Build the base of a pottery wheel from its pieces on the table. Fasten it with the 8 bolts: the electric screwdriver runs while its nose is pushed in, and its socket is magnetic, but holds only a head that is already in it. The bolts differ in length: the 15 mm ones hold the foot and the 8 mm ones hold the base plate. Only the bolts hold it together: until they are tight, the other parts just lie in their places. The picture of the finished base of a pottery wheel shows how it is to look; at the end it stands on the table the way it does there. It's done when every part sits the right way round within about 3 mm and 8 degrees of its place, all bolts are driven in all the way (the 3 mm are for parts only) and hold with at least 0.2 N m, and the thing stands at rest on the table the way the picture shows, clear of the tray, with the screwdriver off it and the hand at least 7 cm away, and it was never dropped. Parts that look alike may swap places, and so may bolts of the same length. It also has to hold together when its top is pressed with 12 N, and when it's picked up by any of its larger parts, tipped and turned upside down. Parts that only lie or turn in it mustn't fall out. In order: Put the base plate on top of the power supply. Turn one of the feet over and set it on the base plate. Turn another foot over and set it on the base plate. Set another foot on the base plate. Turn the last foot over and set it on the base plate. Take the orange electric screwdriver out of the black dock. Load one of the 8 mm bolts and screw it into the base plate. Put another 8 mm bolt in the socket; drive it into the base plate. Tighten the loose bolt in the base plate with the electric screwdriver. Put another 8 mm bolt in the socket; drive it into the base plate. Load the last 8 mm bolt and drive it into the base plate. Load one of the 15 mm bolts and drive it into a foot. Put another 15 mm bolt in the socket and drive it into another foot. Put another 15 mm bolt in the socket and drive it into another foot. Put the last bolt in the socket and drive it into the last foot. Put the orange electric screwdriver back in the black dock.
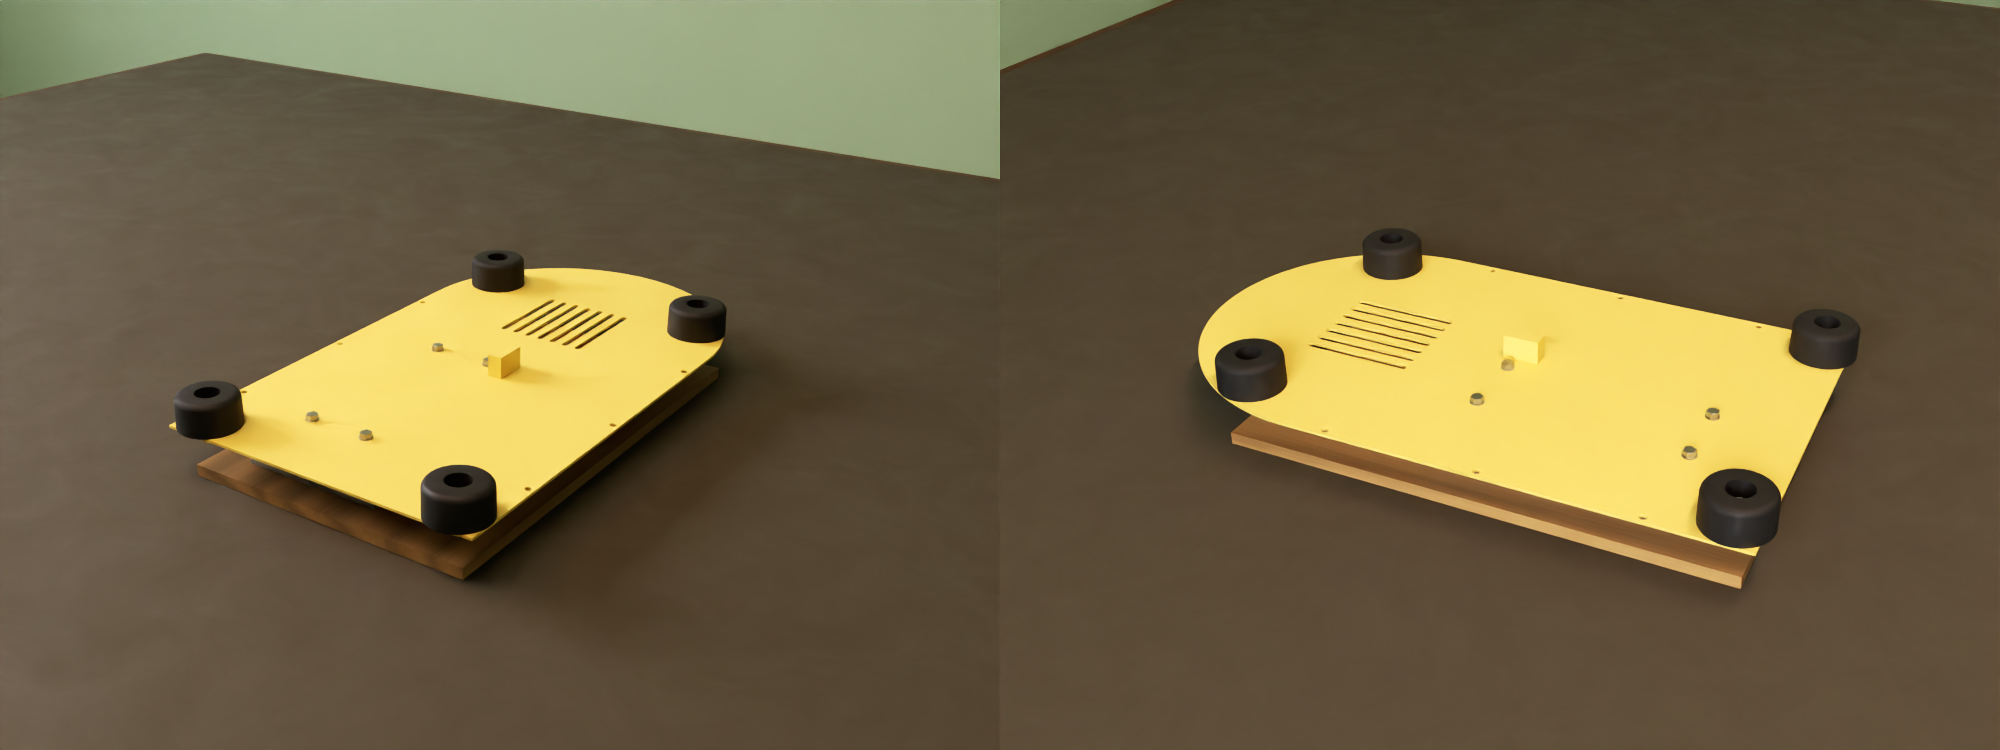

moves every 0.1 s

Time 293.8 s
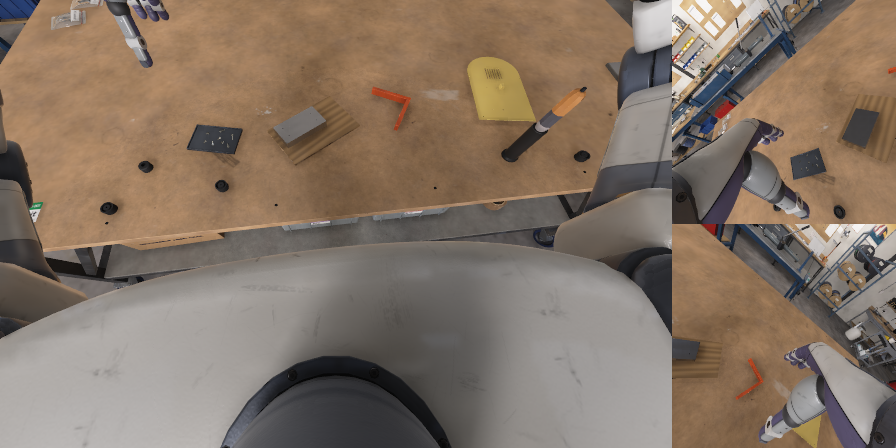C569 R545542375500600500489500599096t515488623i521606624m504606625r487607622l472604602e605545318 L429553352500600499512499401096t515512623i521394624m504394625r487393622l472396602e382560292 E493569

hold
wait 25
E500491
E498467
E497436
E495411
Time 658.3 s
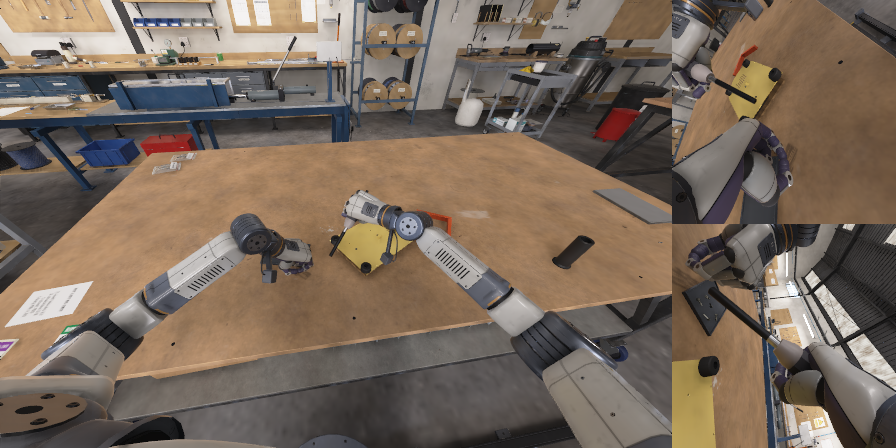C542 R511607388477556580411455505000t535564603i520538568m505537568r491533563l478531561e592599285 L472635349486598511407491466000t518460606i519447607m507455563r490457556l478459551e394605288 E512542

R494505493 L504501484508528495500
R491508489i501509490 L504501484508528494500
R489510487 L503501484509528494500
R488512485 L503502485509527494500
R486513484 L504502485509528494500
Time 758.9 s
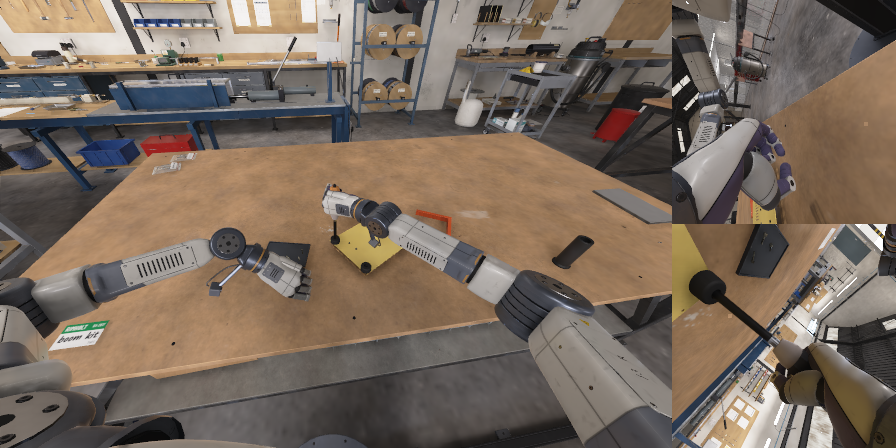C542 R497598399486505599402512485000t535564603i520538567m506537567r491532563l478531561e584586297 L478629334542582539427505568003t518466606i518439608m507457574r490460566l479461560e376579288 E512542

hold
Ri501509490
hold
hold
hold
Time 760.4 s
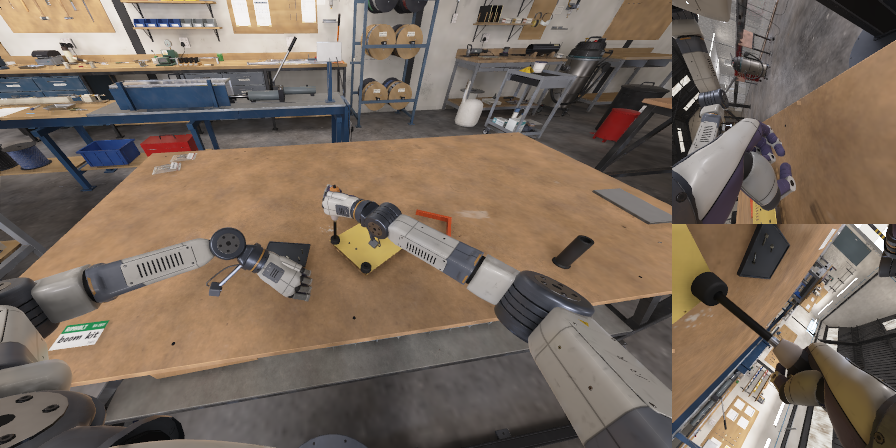C542 R497598399486505599402512485000t535564603i520538568m506537568r491533564l478531561e584586297 L478629334542582539427505568003t518466606i518439608m507457574r490460566l479461560e376579288 E512542

hold
Rr498510489
hold
R500505500
Ri501509490
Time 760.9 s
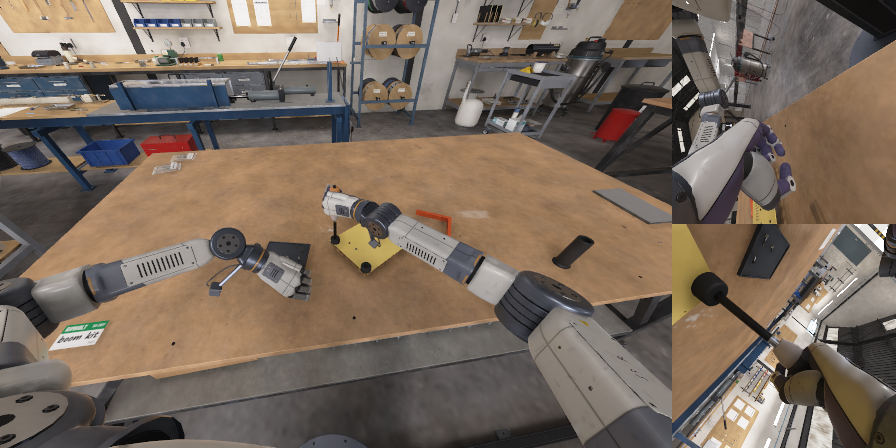C542 R497598399486505599402512485000t535564603i521538568m506537568r490533564l478531561e584586297 L478629334542582539427505568003t518466606i518439608m507457574r490460566l479461560e376579288 E512542

R500506501l500508485
hold
hold
R501505500r499510489
R501506500
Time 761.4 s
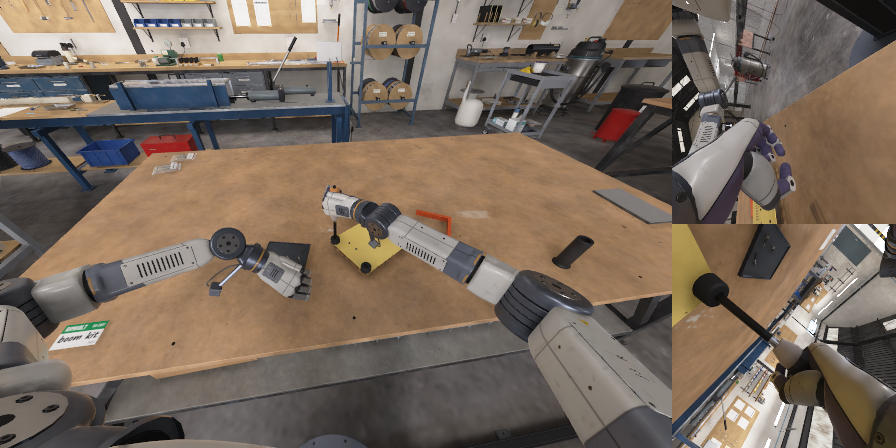C542 R497599399486505599402512485000t535564603i520538567m506537567r490533564l478531561e584586297 L478629334542582539427505568003t518466606i518439608m507457574r490460566l479461560e376579288 E512542

hold
Ri500509490
hold
R500506501
hold
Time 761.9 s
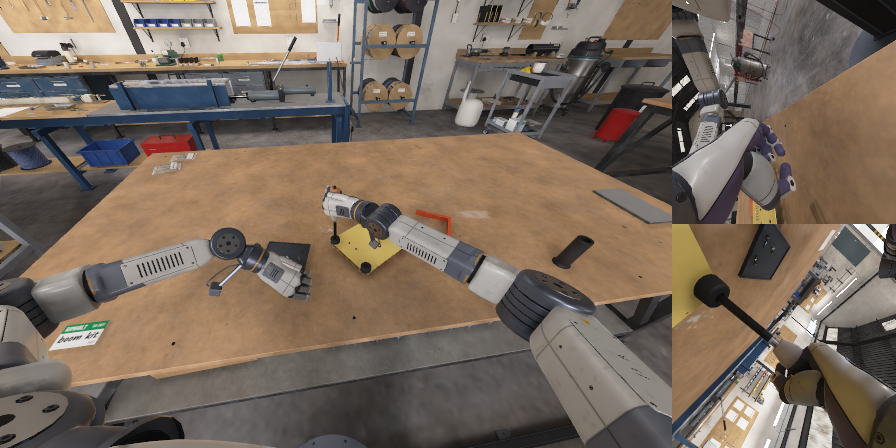C542 R497599399485505599402512485000t535564603i520538568m505537568r491533564l478531561e584585297 L478629334542582539427505568003t518466606i518439608m507457574r490460566l479461560e376579288 E512542

hold
hold
R500507501
Rl501509486
Ri501509489
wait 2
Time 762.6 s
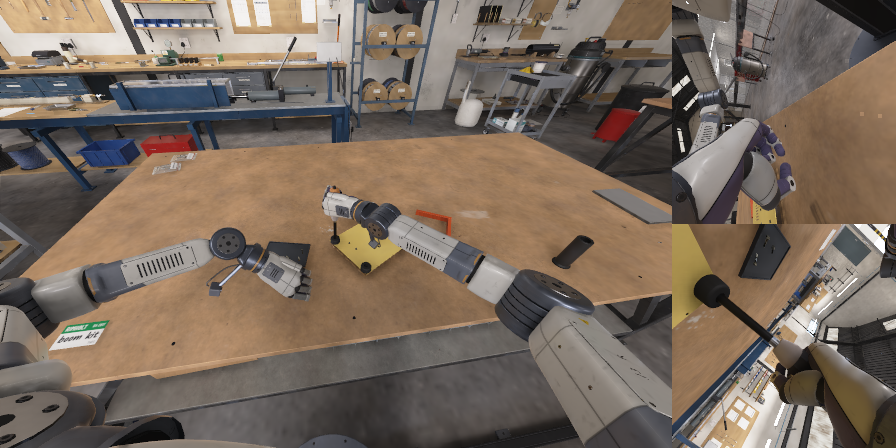C542 R497599400486506599402512485000t535564603i520538567m505537568r491533564l478531561e584585297 L478629334542582539427505568003t518466606i518439608m507457574r490460566l479461560e376579288 E512542

R500506500
Rr500510489
Ri502509490
hold
hold
R500507501
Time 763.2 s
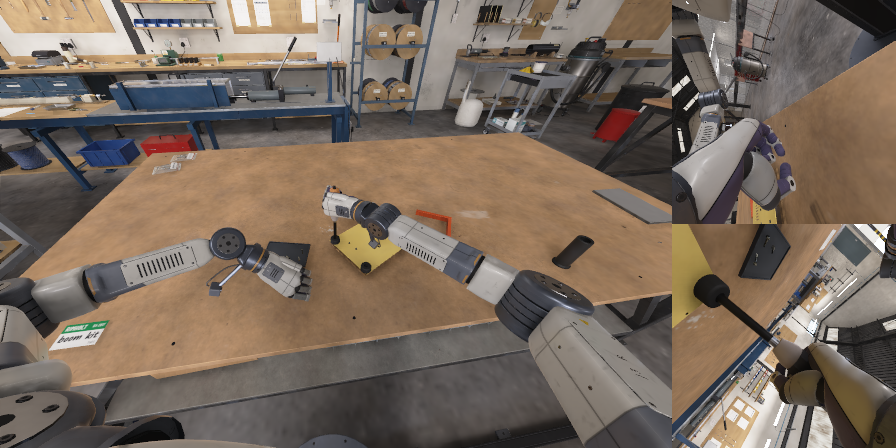C542 R497599399486505599402512485000t535564603i521538567m506537568r491533564l479531561e584586297 L478629334542582539427505568003t518466606i518439608m507457574r490460566l479461560e376579288 E512542

hold
Rr499510488
Ri501509490l500508486
hold
Rr498510489
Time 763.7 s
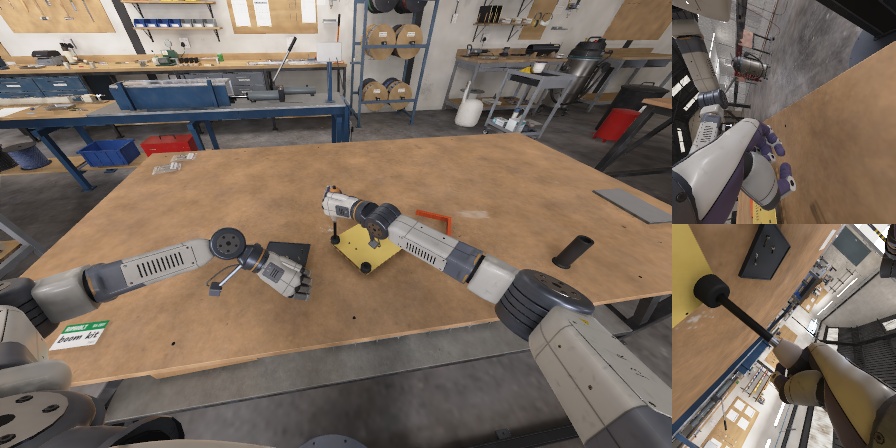C542 R497599399486506599402512485000t535564603i520538567m506537567r491532563l478531561e584585297 L478629334542582539427505568003t518466606i518439608m507457574r490460566l479461560e376579288 E512542

hold
hold
Ri500509490
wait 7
Ri501509490
hold
hold
Rr499511489
hold
R501506500i502509490
R501505500
R500503500
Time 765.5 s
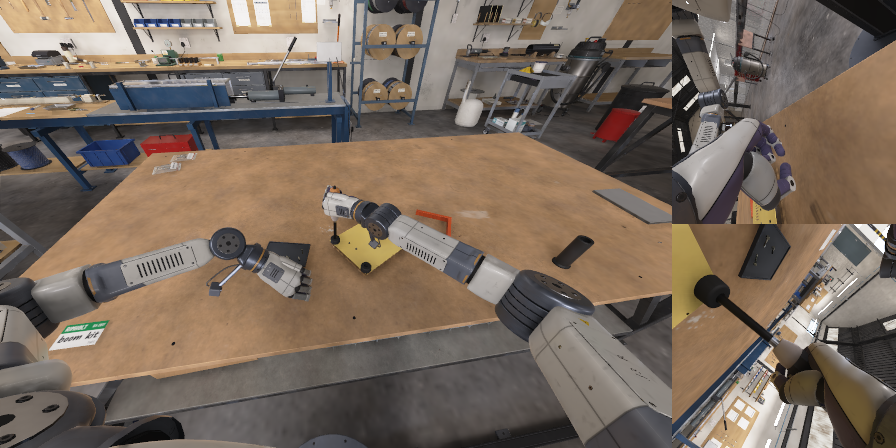C542 R497599399486506599402512485000t535564603i520538568m505537567r491533563l478531561e584586297 L478629334542582539427505568003t518466606i518439608m507457574r490460566l479461560e376579288 E512542

R500500500
R500497500m499509490
R501495500
R500491500i501509490
R500482500
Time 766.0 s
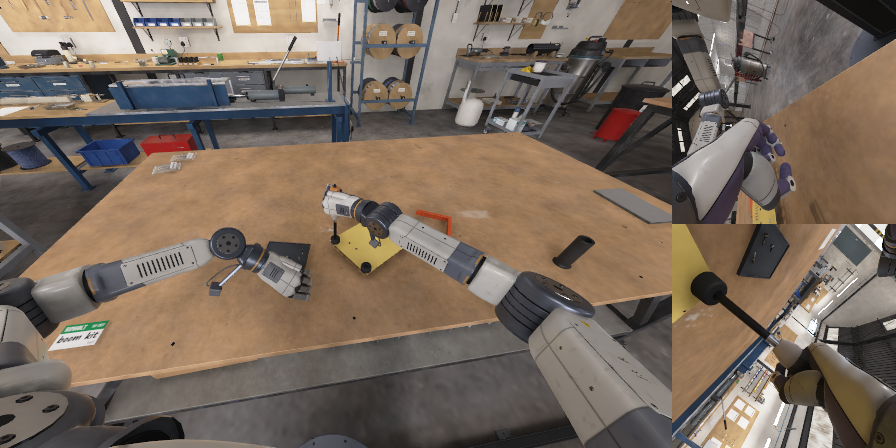C542 R498598399486505599402512485000t535564603i521538567m505537567r491533563l478531561e584586296 L478629334542582539427505568003t518466606i518439608m507457574r490460566l479461560e377579287 E512542

R500475500
R500479500m500509490
R500485500i500509490
R499491500
hold
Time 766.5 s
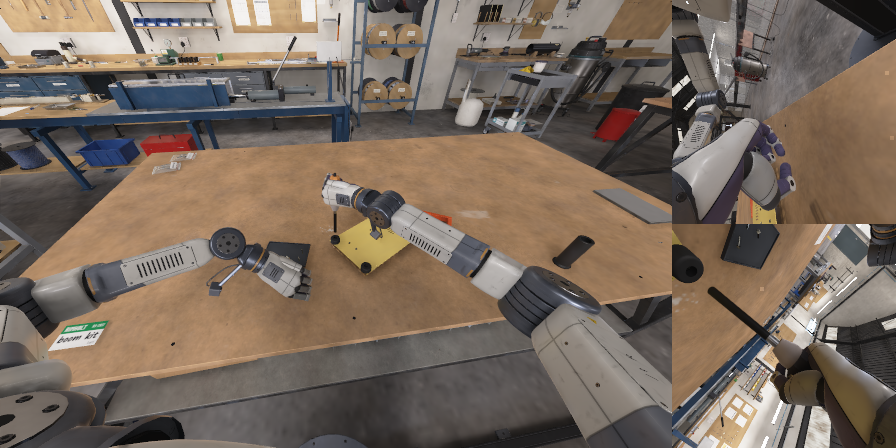C542 R498589399486504599402512486000t535564603i520538568m505537567r491533563l478531561e585583297 L478629334542582539427505568003t518466606i518439608m507457574r490460566l479461560e376579288 E512542

L500500499
hold
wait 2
Rl500508486
Re499502499
Re496510497
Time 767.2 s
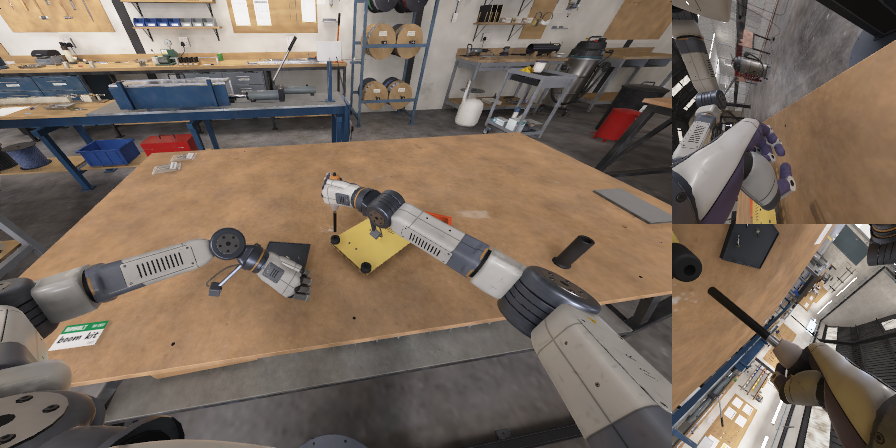C542 R497589399486504599402512486000t535564603i520538568m505537567r491533563l478531561e585584297 L478629334542582539427505568003t518466606i518439608m507457574r490460566l479461560e376579288 E512542

Re492518495
Re488524493
Ri501509490e485526492
Re481527491
Re479527490
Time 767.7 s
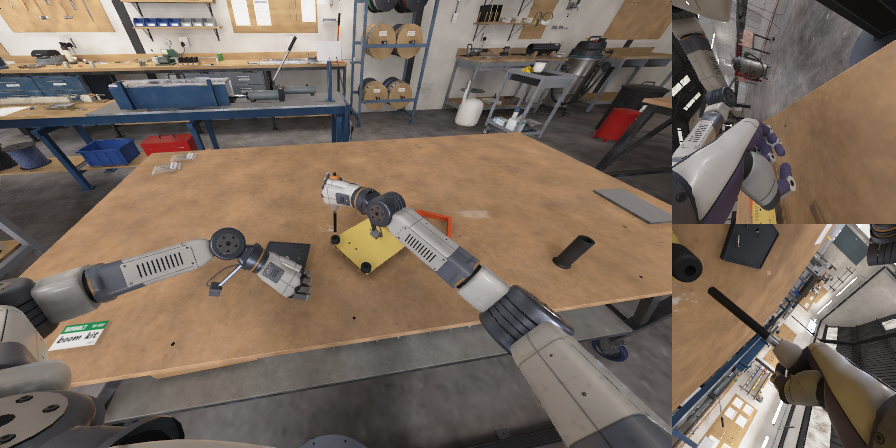C542 R497589399486504599402512486000t535564603i520538567m505537567r491533563l478531561e579595294 L478629334542582539427505568003t518466606i518439608m507457574r490460566l479461560e376579288 E512542

Re482520492
hold
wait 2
R500500500
hold
hold
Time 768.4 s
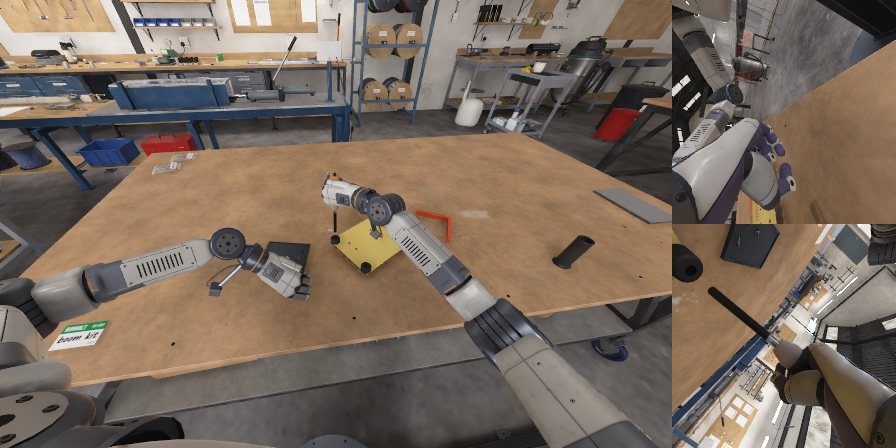C542 R498589399486504599402512486000t535564603i520538568m505537567r491533564l478531561e574600292 L478629334542582539427505568003t518466606i518439608m507457574r490460566l479461560e376579288 E512542

hold
hold
hold
Rr499511490
hold
hold
hold
Ri502509490
hold
Rr498510489
hold
hold
Ri501509490
hold
hold
Ri500509490
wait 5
Rr499510489
hold
hold
R501499500499500500500 L500500500
R503500499496500502500 L499500503499498501500
R505502498493500505500 L497500507497495502500t500501500
R509505496489501509500 L494501513494491503500
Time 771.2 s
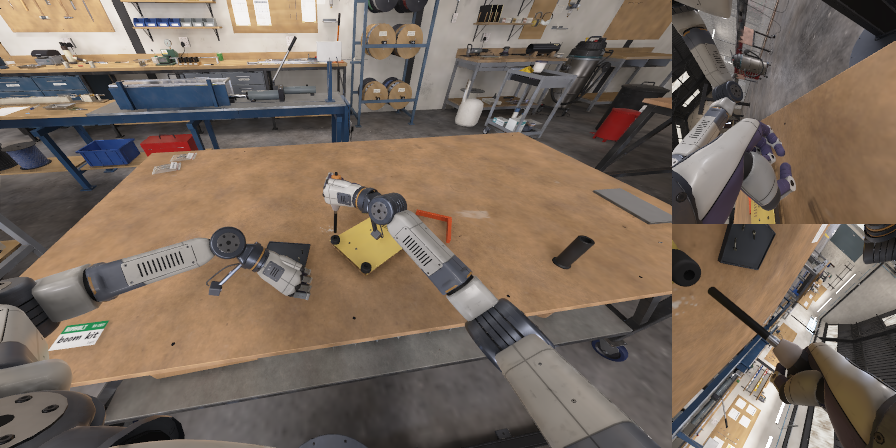C542 R499589399486508599401508486000t535564603i520538568m505537567r491533564l478531561e575600291 L477629335540583539425505566003t518466606i518439608m507457574r490460566l479461560e377579288 E512542

R513508494485502512500i501509490 L492502518492486504500i500499500
R517511492480503515500 L489502525490482506500
R518514490477503518500l501509486 L488502529488479507500t500501500
R518519488476503519500 L486503531487477507500
R516521486477502518500 L487502530487477505500
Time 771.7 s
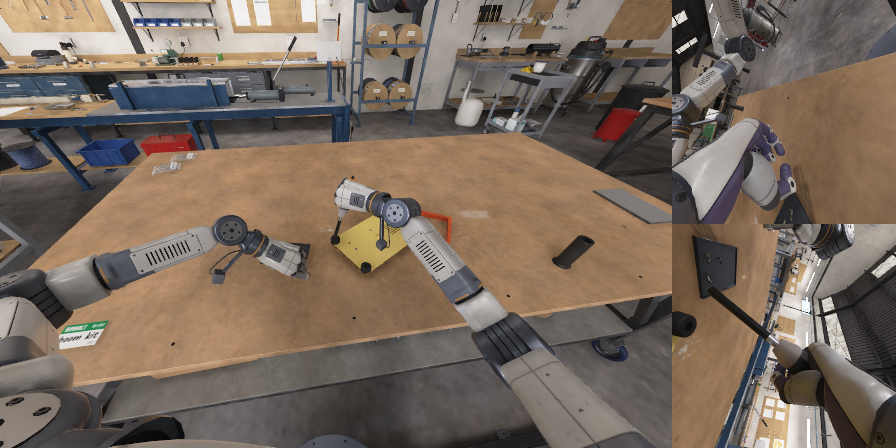C542 R506597394484536592403478492000t535564603i520538568m505537567r491533564l479531561e578605287 L471631347520593532408507539005t518467606i518438608m507456574r490460566l479461560e379579292 E512542

R513521486479502516500 L488502529487477504500
R510519488482502514500 L489502526487477502500
R507515490486502511500l500508486 L490502524486477500500
R505510493491501507500 L489502523486477498500
L489502523486477498500
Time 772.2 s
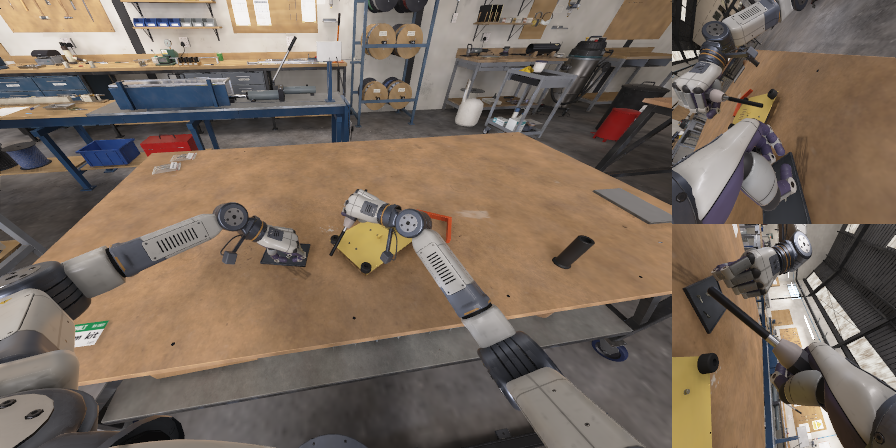C542 R511607389477555580410456504000t535564603i520538568m505537567r491533564l479531561e580610281 L465632359509599513400509498005t518468606i518438608m507456574r490460566l479461560e382579296 E512542

L490502522486477498500e505498507
R500499500499500500500 L490502522486477498500
L490502522487478498500
L490502519488480498500
L492502516490483498500
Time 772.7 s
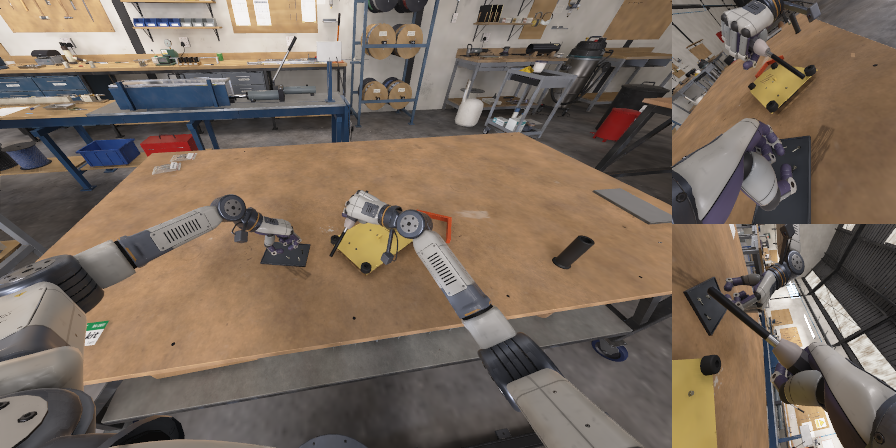C542 R511607388476556579411455505000t535564603i520538568m505537567r491533564l478531561e580610281 L460634369511599493409507459005t518468606i518438608m507456574r490460566l479461560e385579299 E512542

Rl500508487 L494501512493487499500
L496500508496492499500
L498500503498496500500
hold
hold
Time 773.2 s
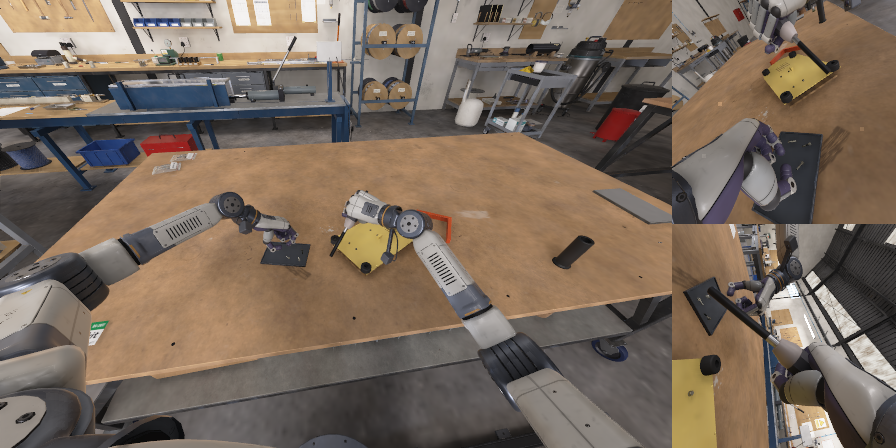C542 R511607388476556579411456505000t535564603i520538568m505537567r491533564l478531561e580610281 L458634373514598487416505447005t518468606i518438608m507456574r490460566l479461560e386580300 E512542

hold
hold
hold
Ri502508489
hold
hold
Rl499508486
Ri501509490
hold
Rl500508486
hold
Ri500509490r499510488
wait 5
L500502500
Rl501508486 L501509497
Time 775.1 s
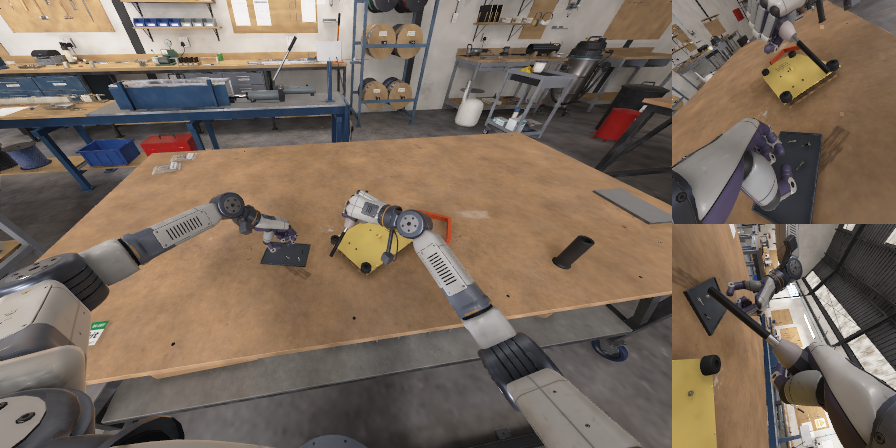C542 R511607388476556579411456505000t535564603i520538567m505537567r491532563l478531561e580610281 L458635373514598487415505447005t518468606i518438608m507456574r490460566l479461560e386580300 E512542

Rr499510489 L503517495
Ri501509490 L503522495501500499500
L502522497
L501516498
Rm500509491 L500508499
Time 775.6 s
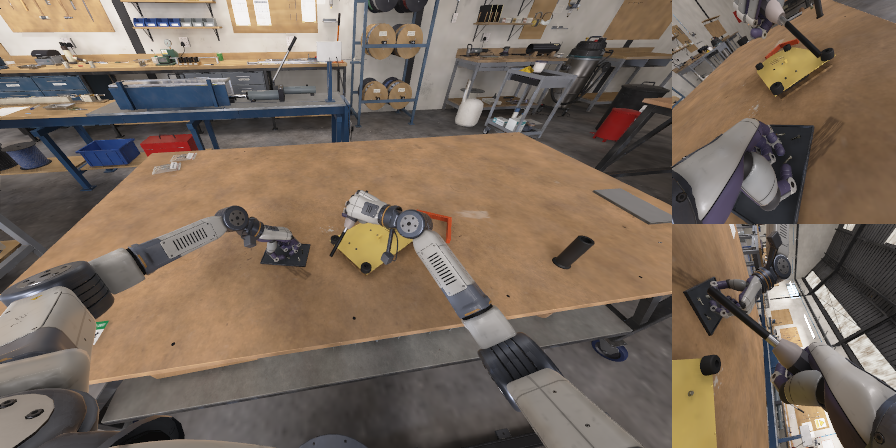C542 R511607388476556579411456505000t535564603i520538567m505537567r491532563l478531561e580610281 L460644371514598487415506447005t518468606i518438608m507456574r490460566l479461560e387583299 E512542

L500503500
hold
Rl500508486
Lt499501501
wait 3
Rr498510489 Lt499501501
L499502500
Lt500499500i500501499
Lt500497499i500503499m500500498r500500498l500500498
Lm500500497r500500497l500500497
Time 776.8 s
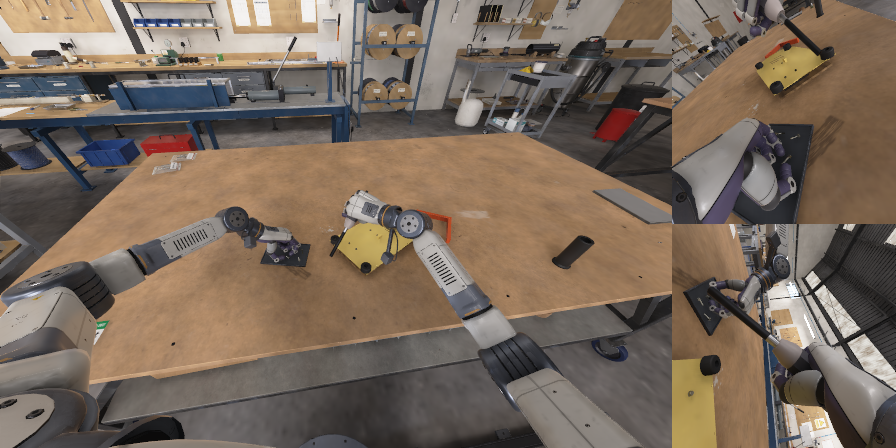C542 R511607388476556579411455505000t535564603i520538567m506537568r491532563l478531561e580610281 L459644371514598488415506447003t518466605i518440607m507456573r490460565l479461559e387584299 E512542

R500500500 Lm500500497r500500497
Rm499509490 Lm500500497r500500497l501500497
Lt500499501i500501500m500500497r500500497l501499498
Li500501500m500500497l500499498
Rr499511490 L501501500t500499501i500502500m500500497r500499498
Rm500509490 L501502500t500498500l500499499
